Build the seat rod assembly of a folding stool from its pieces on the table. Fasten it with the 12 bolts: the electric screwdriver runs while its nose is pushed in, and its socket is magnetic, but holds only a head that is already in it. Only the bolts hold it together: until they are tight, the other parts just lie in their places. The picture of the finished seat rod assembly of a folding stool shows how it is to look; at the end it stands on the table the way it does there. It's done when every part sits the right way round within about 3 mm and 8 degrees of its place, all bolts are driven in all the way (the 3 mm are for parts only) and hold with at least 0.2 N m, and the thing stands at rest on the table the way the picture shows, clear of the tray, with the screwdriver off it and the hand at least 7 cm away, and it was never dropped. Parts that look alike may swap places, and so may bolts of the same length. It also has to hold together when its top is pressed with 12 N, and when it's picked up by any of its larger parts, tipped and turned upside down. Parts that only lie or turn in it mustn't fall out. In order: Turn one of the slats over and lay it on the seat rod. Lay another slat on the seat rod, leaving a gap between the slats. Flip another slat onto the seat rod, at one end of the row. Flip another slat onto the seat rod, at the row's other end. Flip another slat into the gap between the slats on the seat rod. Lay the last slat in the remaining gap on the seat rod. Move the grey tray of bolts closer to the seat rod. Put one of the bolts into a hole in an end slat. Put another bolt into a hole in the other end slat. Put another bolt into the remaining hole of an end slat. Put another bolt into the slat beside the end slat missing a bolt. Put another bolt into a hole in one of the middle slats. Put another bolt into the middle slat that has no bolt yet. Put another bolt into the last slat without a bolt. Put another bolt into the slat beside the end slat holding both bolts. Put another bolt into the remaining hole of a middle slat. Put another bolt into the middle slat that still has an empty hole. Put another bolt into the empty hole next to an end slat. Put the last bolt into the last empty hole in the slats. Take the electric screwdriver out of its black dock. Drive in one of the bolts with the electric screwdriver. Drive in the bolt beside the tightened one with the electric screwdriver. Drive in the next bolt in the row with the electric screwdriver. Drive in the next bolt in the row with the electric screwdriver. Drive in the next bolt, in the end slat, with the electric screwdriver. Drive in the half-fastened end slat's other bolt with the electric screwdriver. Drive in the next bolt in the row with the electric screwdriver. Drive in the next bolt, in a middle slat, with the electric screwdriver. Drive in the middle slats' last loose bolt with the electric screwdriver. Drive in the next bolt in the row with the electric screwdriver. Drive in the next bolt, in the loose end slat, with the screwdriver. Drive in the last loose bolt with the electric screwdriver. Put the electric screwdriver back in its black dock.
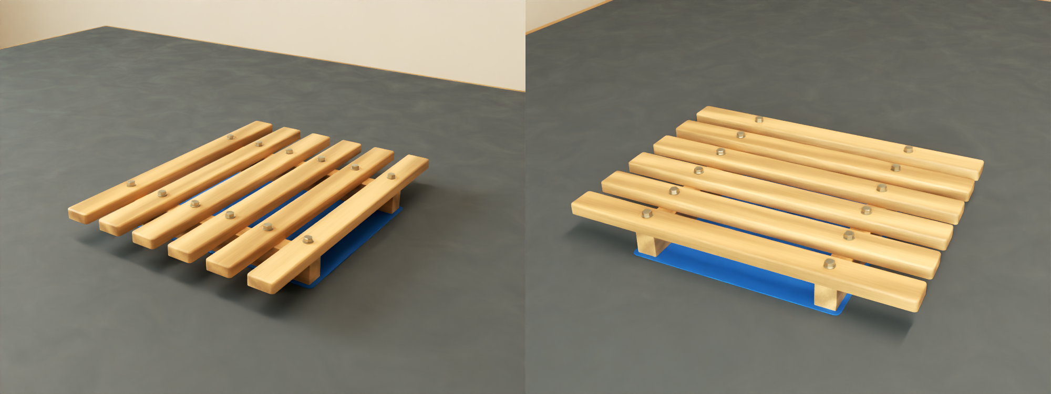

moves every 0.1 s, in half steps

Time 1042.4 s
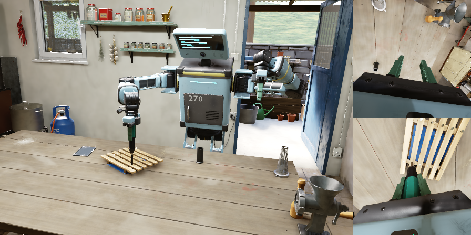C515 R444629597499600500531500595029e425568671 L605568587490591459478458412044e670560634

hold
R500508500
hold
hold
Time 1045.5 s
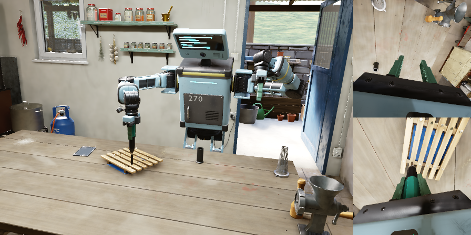C515 R444627597500600500531500595029e425567671 L605568586490591459478458412044e670560634

R483470482
R476484473
R473496468
R476506473
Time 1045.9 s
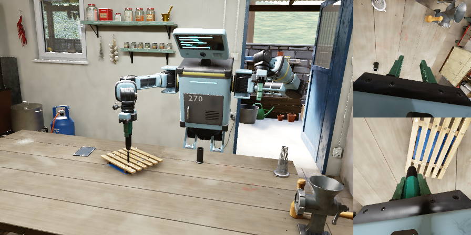C515 R439623591500600500531500595029e428566667 L605568587490591459478458412044e670560634

R486512488
R495512497
R500512500
R500512500e504498497
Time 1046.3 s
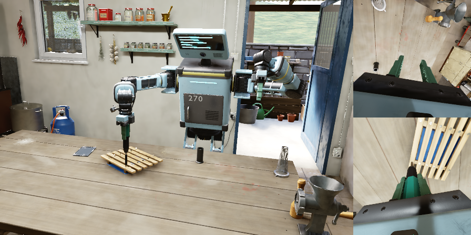C515 R437626589500600500531500595029e429567666 L605568587490591459478458412044e670560634

R500510500
R500512500
R500514500
R500510500
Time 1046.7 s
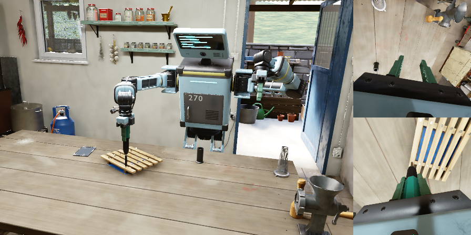C515 R437627589500600500531500595029e430567666 L605568587490591459478458412044e670560634

R500510500
R498510500
hold
hold
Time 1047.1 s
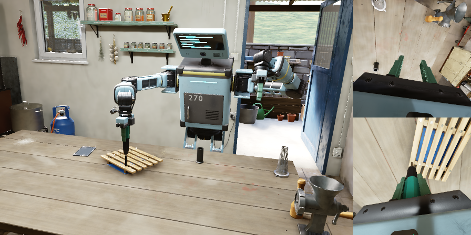C515 R437628589500600500531500595029e430567666 L605568587490591459478458412044e670560634

R500508500
hold
R500508500
hold
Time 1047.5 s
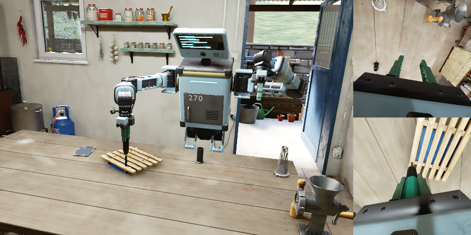C515 R437628589500600500531500595029e430567666 L605568587490591459478458412044e670560634

hold
R500508500
hold
R500508500
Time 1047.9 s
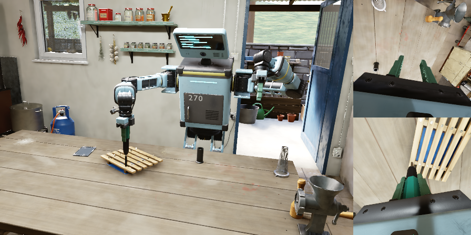C515 R437628589500600500531500595029e430567666 L605568587490591459478458412044e670560634

hold
R500508500
hold
R500510500
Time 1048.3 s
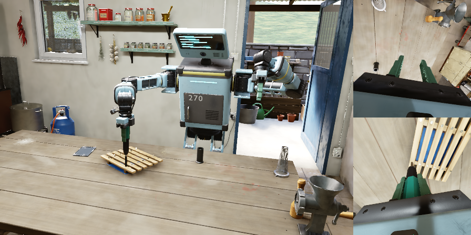C515 R437628589500600500531500595029e430567666 L605568587490591459478458412044e670560634

hold
hold
hold
hold
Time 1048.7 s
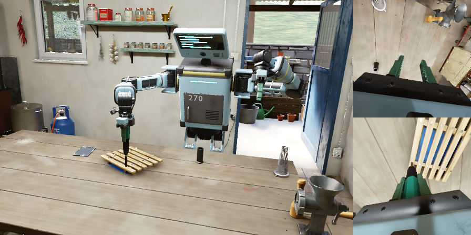C515 R437628589500600500531500595029e430568666 L605568587490591459478458412044e670560634

R500510500
hold
hold
hold
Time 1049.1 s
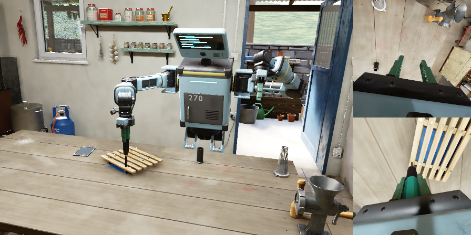C515 R437629589500600500531500595029e430568666 L605568587490591459478458412044e670560634

hold
hold
hold
hold
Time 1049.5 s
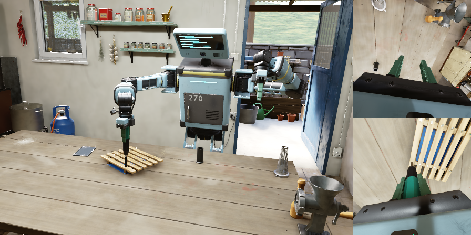C515 R437629589500600500531500595029e430568666 L605568587490591459478458412044e670560634

hold
R500508500
hold
hold
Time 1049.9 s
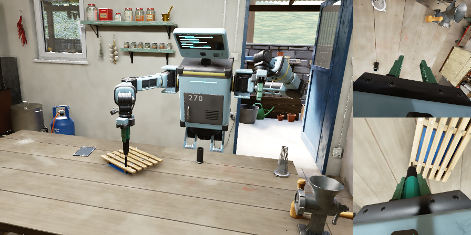C515 R437629589500600500531500595029e430568666 L605568587490591459478458412044e670560634

R500510498
hold
hold
hold
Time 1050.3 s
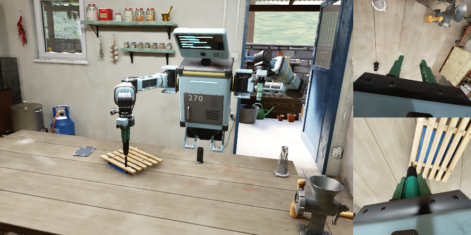C515 R437629589500600501531500595029e430568665 L605568587490591459478458412044e670560634

hold
hold
hold
hold
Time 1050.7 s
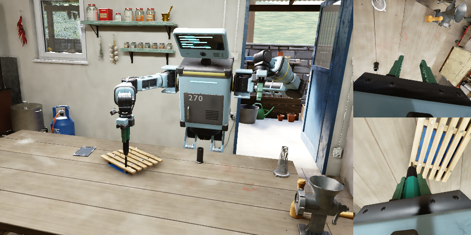C515 R437629589500600501531500595029e430568665 L605568587490591459478458412044e670560634

hold
hold
hold
hold
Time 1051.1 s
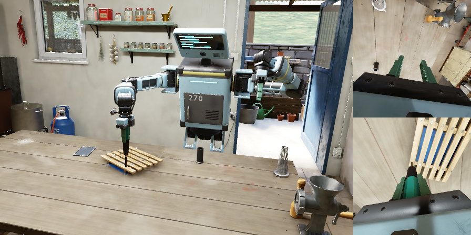C515 R437629589500600501531500595029e430568665 L605568587490591459478458412044e670560634

hold
hold
hold
hold
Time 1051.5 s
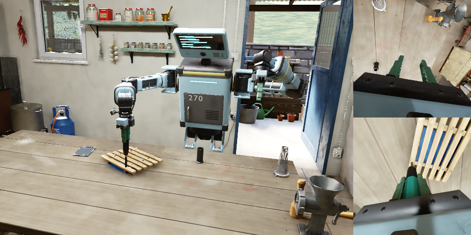C515 R437629589500600501531500595029e430568665 L605568587490591459478458412044e670560634

hold
hold
hold
hold
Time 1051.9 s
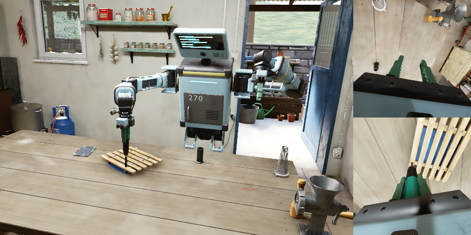C515 R437629589500600501531500595029e430568665 L605568587490591459478458412044e670560634

hold
R500506500
R502502500
R502498500
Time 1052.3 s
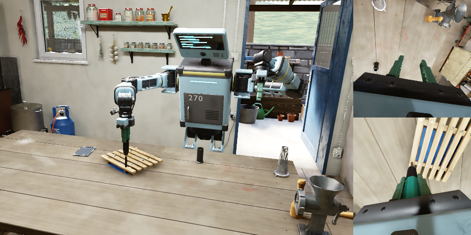C515 R437629589499600500531500595029e430568666 L605568587490591459478458412044e670560634

R500494500
R500486500
R496476503
R491464507
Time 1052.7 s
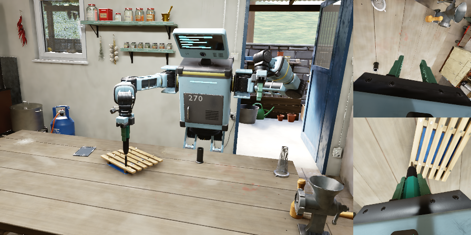C515 R437626589500600500531500595029e429566666 L605568586490591459478458412044e670560634

R482468517
R474472526
R461476538
R452480548
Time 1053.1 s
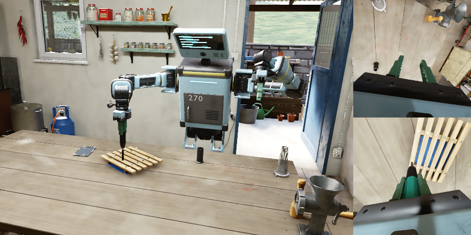C515 R431620595500600500531500595029e424564672 L605568587490591459478458412044e670560634

R443486555
R440490558
R440496558
R447502552
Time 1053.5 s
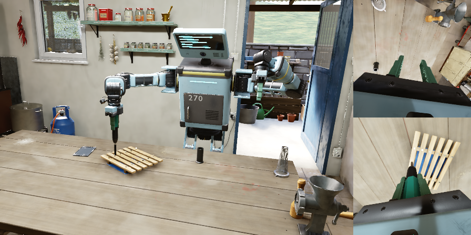C515 R418618608500600500531500595029e416563685 L605568587490591459478458412044e670560634

R458508543
R468512531
R479514521
R490512514
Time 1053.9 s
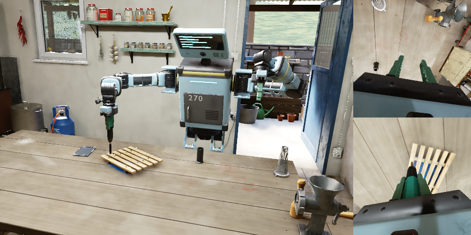C515 R410621615500600500531500595029e412564692 L605568587490591459478458412044e670560634

R497508507
R500504502
hold
hold
hold
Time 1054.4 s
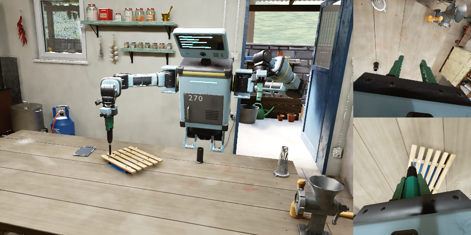C515 R410622616500600500531500595029e412565693 L605568587490591459478458412044e670560634

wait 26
R500498500
R496502501
R494506501
R492510503
R492514503
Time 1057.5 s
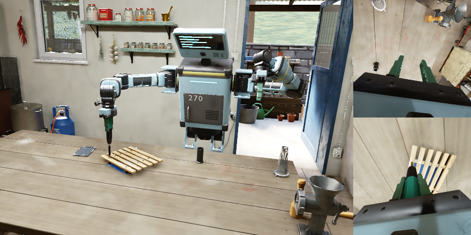C515 R409624616500600500531500595029e412566693 L605568587490591459478458412044e670560634

R494514503
R498510500
R500506500
R500510500
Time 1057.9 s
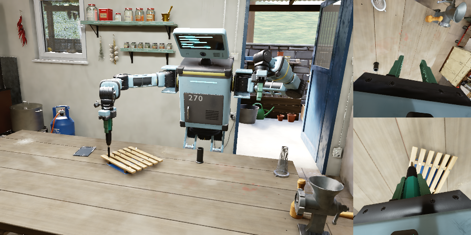C515 R408626617500600500531500595029e412566693 L605568587490591459478458412044e670560634

R500514500
R500514502
R500512502
R500512502
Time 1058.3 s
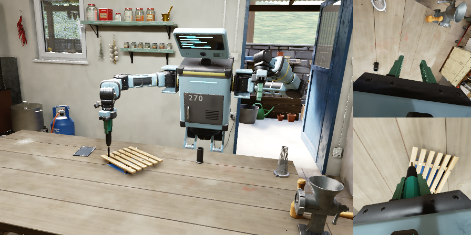C515 R408627617499600500531501595029e412567693 L605568587490591459478458412044e670560634

hold
hold
hold
R498514500
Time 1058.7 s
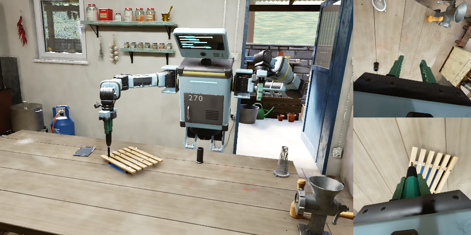C515 R408627616499600501531500595029e412567693 L605568587490591459478458412044e670560634

hold
hold
hold
R500510500
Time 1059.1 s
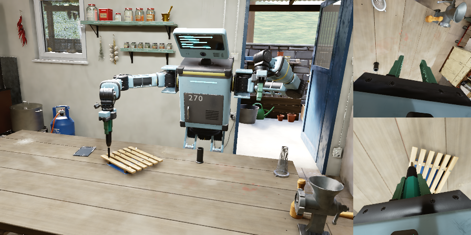C515 R408628617499600501531500595029e412567693 L605568587490591459478458412044e670560634

hold
hold
hold
hold
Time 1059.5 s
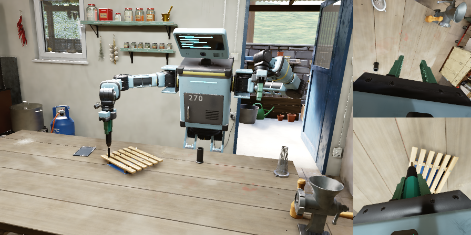C515 R408628617499600501531500595029e412567693 L605568587490591459478458412044e670560634

hold
R502510500
hold
R500510500
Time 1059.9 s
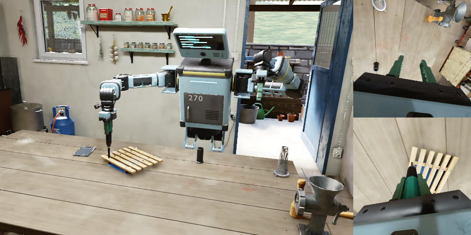C515 R408628617499600501531500595029e412567693 L605568587490591459478458412044e670560634

hold
hold
R500510500
hold
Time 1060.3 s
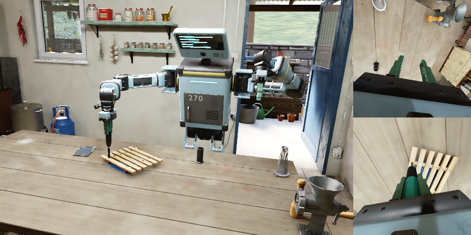C515 R408628617499600501531500595029e412567693 L605568587490591459478458412044e670560634

hold
R500510500
hold
hold
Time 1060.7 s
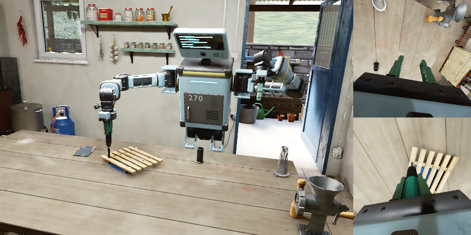C515 R408628617499600501531500595029e412567693 L605568587490591459478458412044e670560634

hold
R500510500
hold
hold
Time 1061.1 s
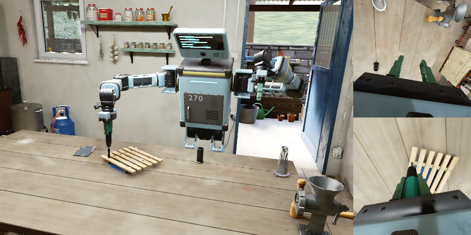C515 R408629617499600501531500595029e412567693 L605568587490591459478458412044e670560634

R500510500
hold
R500510500
hold
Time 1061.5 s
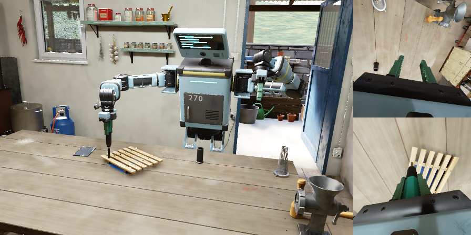C515 R408629617499600500531500595029e412567693 L605568587490591459478458412044e670560634

R500510500
hold
hold
hold
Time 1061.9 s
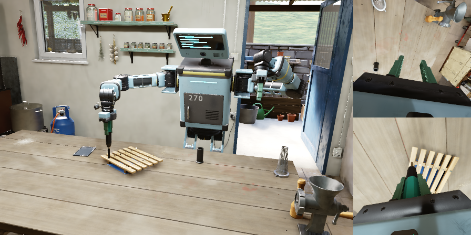C515 R408629617499600500531500595029e412567693 L605568587490591459478458412044e670560634

hold
hold
hold
hold
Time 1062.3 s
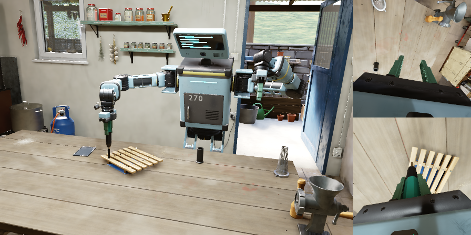C515 R408629617499600500531500595029e412567693 L605568587490591459478458412044e670560634

hold
hold
hold
hold
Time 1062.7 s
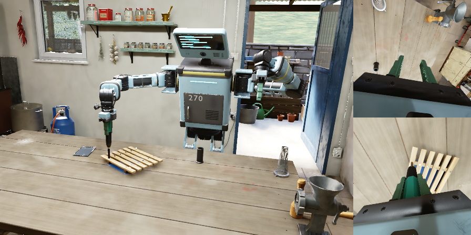C515 R408629617500600500531500595029e412568693 L605568587490591459478458412044e670560634

hold
hold
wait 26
R502502500
R502492500
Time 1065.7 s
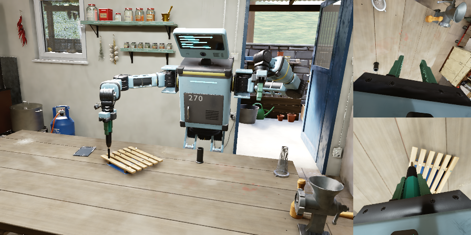C515 R408628617499600500531500595029e412567693 L605568587490591459478458412044e670560634

R502480500
R505470503
R514468514e494482515
R524480527
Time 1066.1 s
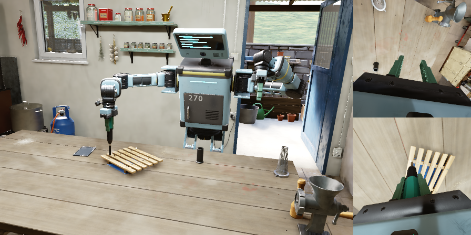C515 R410623619499600500531500595029e411565695 L605568587490591459478458412044e670560634

R529494532
R526504528
R515510518
R505512505
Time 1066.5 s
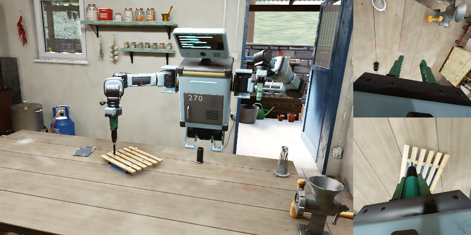C515 R414625624500600500531500595029e409565701 L605568587490591459478458412044e670560634

R500512500
R500510500
R500510502
R500514502
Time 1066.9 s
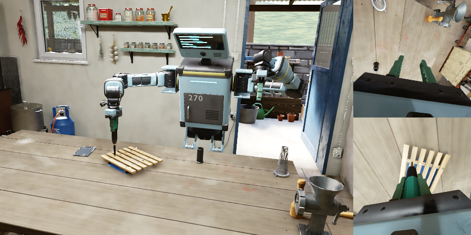C515 R415626624500600500531500595029e409566700 L605568587490591459478458412044e670560634

R500514502
R498514502
hold
R500514502
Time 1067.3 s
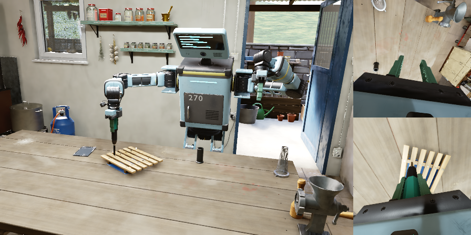C515 R414627624499600500531500595029e409566701 L605568587490591459478458412044e670560634

hold
hold
R498514500
hold
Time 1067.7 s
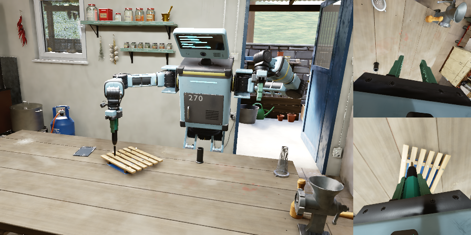C515 R415628624499600501531500595029e410566700 L605568587490591459478458412044e670560634

hold
hold
R500510500
hold
